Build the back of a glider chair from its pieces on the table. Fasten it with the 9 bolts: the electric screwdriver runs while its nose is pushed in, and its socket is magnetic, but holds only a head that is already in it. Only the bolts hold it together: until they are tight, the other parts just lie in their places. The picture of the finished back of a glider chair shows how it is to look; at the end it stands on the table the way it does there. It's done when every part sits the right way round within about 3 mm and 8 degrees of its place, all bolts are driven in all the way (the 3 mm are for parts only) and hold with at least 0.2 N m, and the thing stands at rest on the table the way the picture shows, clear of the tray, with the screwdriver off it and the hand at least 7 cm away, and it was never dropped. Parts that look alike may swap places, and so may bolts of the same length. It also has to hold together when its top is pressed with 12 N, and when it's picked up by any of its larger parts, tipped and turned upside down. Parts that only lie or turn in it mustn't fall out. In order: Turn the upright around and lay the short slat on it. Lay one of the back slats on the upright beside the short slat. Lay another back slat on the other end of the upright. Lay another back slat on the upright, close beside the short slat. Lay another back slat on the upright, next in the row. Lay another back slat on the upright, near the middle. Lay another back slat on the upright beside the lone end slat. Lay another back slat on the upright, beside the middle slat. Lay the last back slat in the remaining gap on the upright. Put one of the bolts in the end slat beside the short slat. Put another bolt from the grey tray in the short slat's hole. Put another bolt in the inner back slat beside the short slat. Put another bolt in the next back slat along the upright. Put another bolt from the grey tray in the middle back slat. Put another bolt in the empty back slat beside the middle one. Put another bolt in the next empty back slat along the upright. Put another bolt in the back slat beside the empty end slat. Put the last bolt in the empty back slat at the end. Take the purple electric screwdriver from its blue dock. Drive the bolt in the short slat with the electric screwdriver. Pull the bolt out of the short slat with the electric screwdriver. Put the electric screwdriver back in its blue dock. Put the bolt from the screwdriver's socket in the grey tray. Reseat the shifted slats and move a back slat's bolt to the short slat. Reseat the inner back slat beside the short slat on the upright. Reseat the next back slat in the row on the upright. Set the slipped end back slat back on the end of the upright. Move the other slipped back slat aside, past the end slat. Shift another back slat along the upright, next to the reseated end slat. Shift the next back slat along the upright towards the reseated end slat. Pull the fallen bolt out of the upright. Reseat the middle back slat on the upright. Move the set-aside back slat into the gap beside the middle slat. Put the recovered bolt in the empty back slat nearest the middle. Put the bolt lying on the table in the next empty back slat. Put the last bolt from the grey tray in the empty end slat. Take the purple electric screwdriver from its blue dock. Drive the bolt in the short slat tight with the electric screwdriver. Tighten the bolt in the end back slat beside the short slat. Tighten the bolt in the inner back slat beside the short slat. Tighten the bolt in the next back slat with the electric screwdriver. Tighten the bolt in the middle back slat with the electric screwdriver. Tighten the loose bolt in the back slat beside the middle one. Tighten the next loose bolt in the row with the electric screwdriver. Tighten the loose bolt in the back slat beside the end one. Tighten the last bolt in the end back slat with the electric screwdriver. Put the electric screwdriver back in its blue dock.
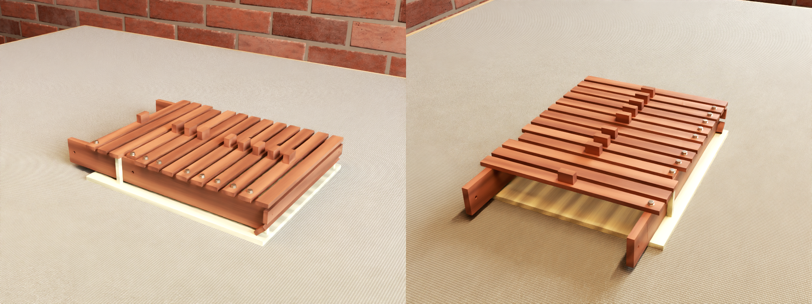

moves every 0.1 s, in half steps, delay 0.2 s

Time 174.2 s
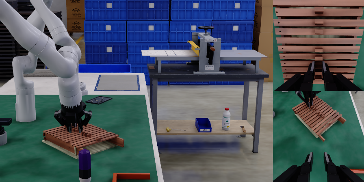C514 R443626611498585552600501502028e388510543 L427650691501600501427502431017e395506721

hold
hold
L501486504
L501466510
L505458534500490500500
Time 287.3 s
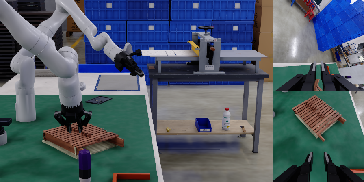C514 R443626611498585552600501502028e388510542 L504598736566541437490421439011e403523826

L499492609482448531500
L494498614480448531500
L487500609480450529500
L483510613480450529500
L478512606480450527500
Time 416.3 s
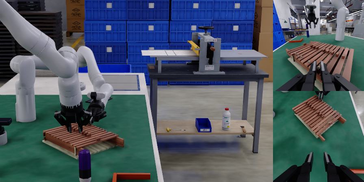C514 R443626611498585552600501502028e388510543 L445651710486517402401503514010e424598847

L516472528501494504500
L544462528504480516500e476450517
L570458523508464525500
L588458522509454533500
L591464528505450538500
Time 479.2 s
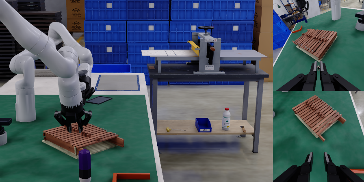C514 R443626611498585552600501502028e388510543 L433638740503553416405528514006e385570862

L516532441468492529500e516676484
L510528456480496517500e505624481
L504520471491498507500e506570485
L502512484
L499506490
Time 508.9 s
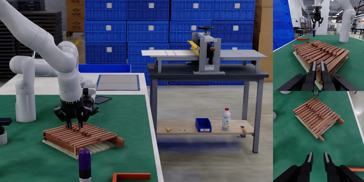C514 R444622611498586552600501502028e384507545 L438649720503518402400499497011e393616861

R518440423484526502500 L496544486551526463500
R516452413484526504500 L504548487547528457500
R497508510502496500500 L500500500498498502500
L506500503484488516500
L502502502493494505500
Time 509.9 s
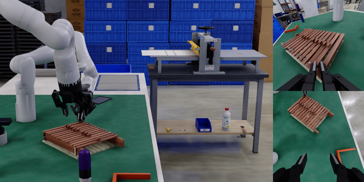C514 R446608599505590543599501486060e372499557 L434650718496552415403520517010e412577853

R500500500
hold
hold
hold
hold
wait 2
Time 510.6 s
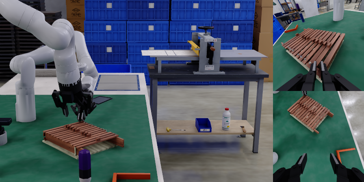C514 R446608599505590543599501486060e372499557 L435650718496552415403520517010e412577852

hold
hold
hold
hold
hold
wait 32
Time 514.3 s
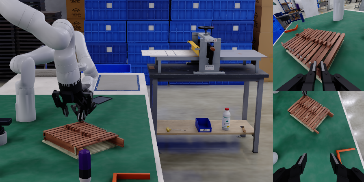C514 R446608599505590543599501486060e372499557 L435650718496552415403520517010e412577852

hold
hold
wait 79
L498492502
L496476503
L498462500
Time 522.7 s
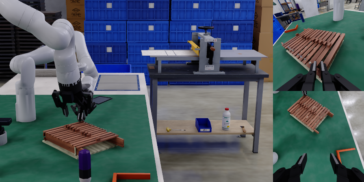C514 R446608599505590543599501486060e372499557 L435650718496552415403520517010e412577852

L498458500
L500464500
L500474500
L500486500
L500492500
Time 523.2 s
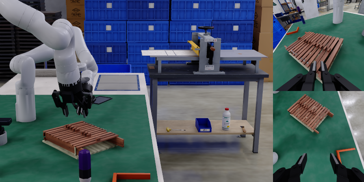C514 R446608599505590543599501486060e372499557 L434642718496553415403520517011e409570852

hold
L500498500
hold
hold
hold
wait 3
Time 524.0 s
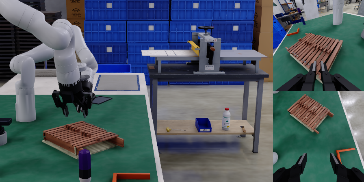C514 R446608599505590543599501486060e372499557 L434639718496552415403520517011e409569852

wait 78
L500500500500500500526
L498488500500502500500
L498468498502504498500
L485460492507516491500
L465464479512536482500
L451472470515550476500
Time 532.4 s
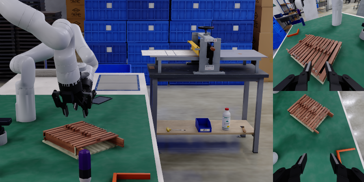C514 R446608599505590543599501486060e372499557 L434635718494553416404521520037e408566852

L450478475517554473500
L455482480516556471500
L459488483516556471500
L466492487516556471500
L470498490515556474500
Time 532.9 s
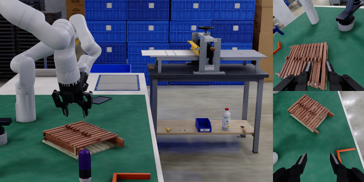C514 R446608599505590543599501486060e372499557 L422628712473568432431535563037e419552839

L479502493515554474500
L483508494514554472500
L489512493514556470500
L495516493514556472500e541476414
L501520490514554470500
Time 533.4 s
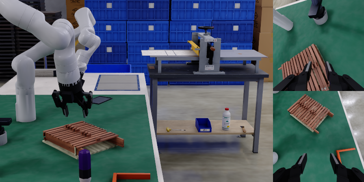C514 R446608599505590542599501486060e372499557 L416628710465583456475537589037e431542819

L504526487512554470500
L510528484512554470500e530482407
L516530482512552468500
L517528475511552466500e518480399
L516526470511550466500
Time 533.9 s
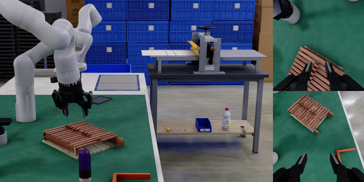C514 R446608599505590542599501486060e372499557 L417634707476596485537524590037e440537795

L514520472508542473500
L511514476505530479500
L508510485504518485500
L503504492503510492500
L502502498
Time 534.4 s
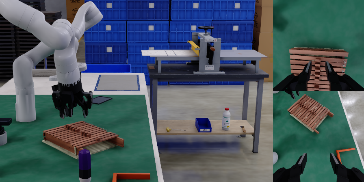C514 R446608599505590542599501486060e372499557 L421640699497600498571504570037e443533772

L502500500500502498500
hold
hold
hold
hold
hold
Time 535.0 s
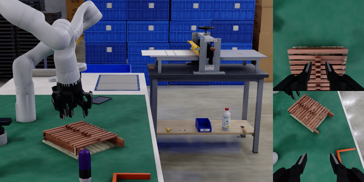C514 R446608599505590543599501486060e372499557 L422640699499600499574501568037e442532769

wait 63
L500508498
L500520498e513518494
L500530498500502502500
L500534498500504500500
L500532498
L502524500
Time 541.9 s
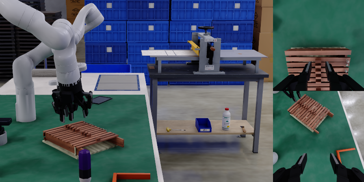C514 R446608599505590543599501486060e372499557 L422644699499600499574502567037e445535768

L502516500
L500508498
L498504500
hold
hold
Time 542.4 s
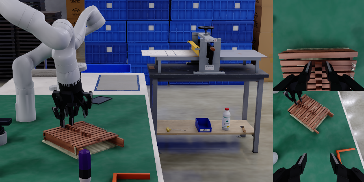C514 R446608599505590543599501486060e372499557 L422650698499600499575502566037e447537765

L502500500500500500476
hold
hold
hold
hold
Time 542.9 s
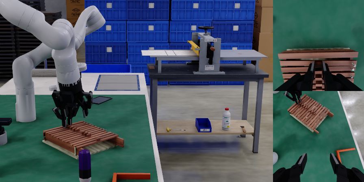C514 R446608599505590543599501486060e372499557 L422650698499600499575502566017e447538765

L500500502500500500494
hold
hold
hold
L500500500
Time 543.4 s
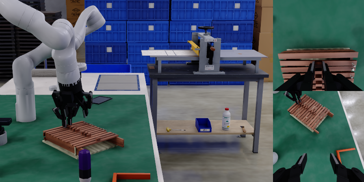C514 R446608599505590543599501486060e372499557 L422650698499600498575502566017e447537765

hold
hold
hold
hold
hold
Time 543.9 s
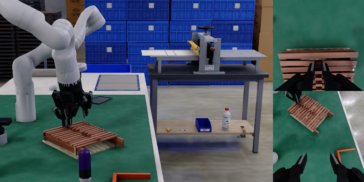C514 R446608599505590543599501486060e372499557 L422650698499600499575502566017e447538765

hold
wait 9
L500494500
L498486502
L498490500500498500500
L498504500500496502500
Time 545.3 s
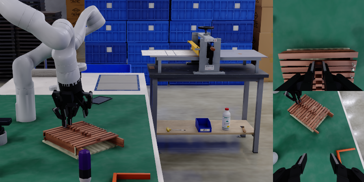C514 R446608599505590543599501486060e372499557 L422650698499600499575502566017e447537765

L498510498
L500510500
L500506500
L500504502
L500504500
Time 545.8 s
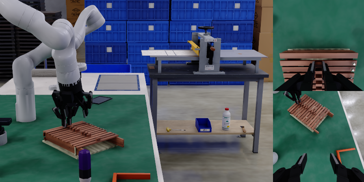C514 R446608599505590543599501486060e372499557 L421650698498600499574502568017e446537765

hold
hold
hold
hold
hold
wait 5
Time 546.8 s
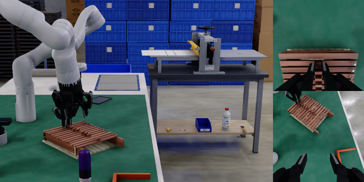C514 R446608599505590543599501486060e372499557 L421650698499600499574502568017e446537765

hold
hold
hold
hold
hold
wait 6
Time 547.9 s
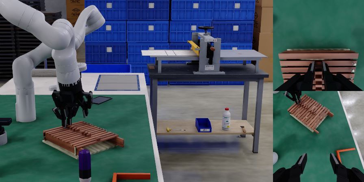C514 R446608599505590543599501486060e372499557 L421650698499600499574502568017e446537765

hold
hold
hold
hold
hold
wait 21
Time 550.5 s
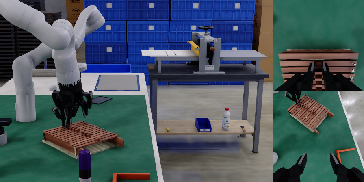C514 R446608599505590543599501486060e372499557 L421650698499600499574502568017e446537765

hold
hold
hold
hold
hold
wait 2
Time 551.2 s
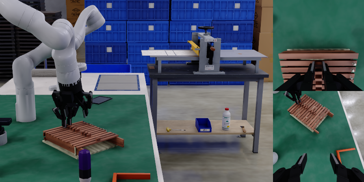C514 R446608599505590543599501486060e372499557 L421650698499600499574502568017e446537765

hold
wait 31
L500504500502500500515
L500504500502500500511
L500504500500500500500
hold
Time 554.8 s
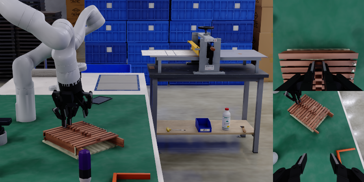C514 R446608599505590543599501486060e372499557 L421650698499600499574501568017e446537765

hold
hold
R500496500 L500496500e503506504
R500480498 L500480500
R503464492498502500500 L500466500500502500500
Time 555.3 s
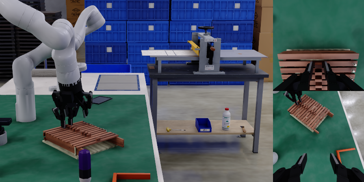C514 R446608599505590543599501486060e372499557 L421651698499600499574501568028e447537764

R507458467494510501500 L503464494503512504500
R514464442490518503500 L507470491505522507500e510514497
R518480425488522504500 L514474484509530509500e524536485
R519494421487522506500 L517478479511538509500
R520502414487522506500 L520482473513542508500e521538451
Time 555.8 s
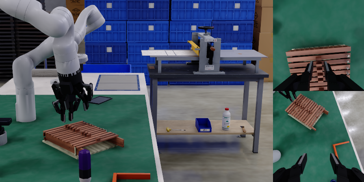C514 R448599591508592537597501477060e368497562 L422643697496600502581502559028e446537766

R520504410485524506500 L526486470513544508500
R519504404485526506500 L528492468515546508500
R519500404485526506500 L530496466517546506500
R520500400485526508500 L530500466517548506472
R523500402485526508500 L532500467517548504500e499532419
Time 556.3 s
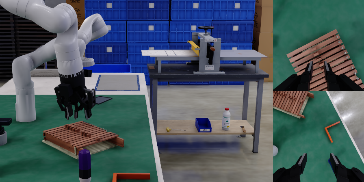C514 R453599567510597523589502455060e371497561 L429638690491598516597505523028e451546754

R522502398485526510500 L532500467518548501500
R520502400485526510500 L534500465518548500500
R519504406485524510500e542524468 L535502465518550498500
R518508423489520510500 L535502465518550496500
R514514442491516507500 L533502463517550494500e476518429
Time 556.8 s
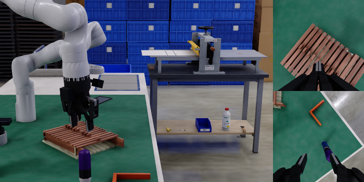C514 R459599540505599509576502435060e380501555 L437638680499594534598508481000e450553733

R509518464493512505500 L535500463517550492500
R506518483 L533504463517550492500
R503512495498502500500 L530512468515548490500e467490450
R502504500 L523518475511540490500e465476463
R500502502 L514516486507528493500e475476477
